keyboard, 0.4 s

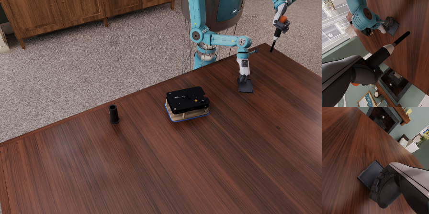R 469 938 1120, 0 100 5, -4 5 -100, 0, tips 18 38 106, 19 52 108, 7 43 71. L 660 637 1170, 58 27 -77, 82 -24 53, 0, tips 37 -65 101, 20 -34 73, 5 -34 72. Base. Camera 1698, 0 72 70, 100 0 0

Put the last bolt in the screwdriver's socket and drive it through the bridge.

R> middle 0 0 -4
